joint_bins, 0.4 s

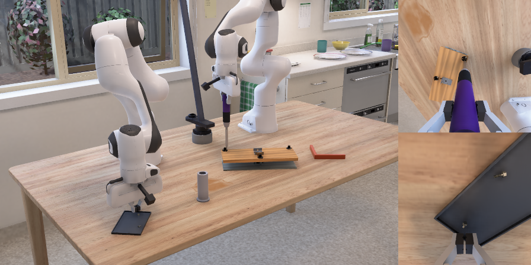R joints -57 28 20 137 -29 19 -194, 467 -623 28, 0 0 -100, 4 -100 0, 3. L joints 59 -7 4 135 1 51 -43, 281 -75 278, 0 -1 -100, -97 26 0, 30. Camera 1763 -1279 768, -77 55 -31, 59 81 -2

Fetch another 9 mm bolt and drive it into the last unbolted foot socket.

132 129 124 128 130 126 141 20 128 129 128 129 128 126 128 0
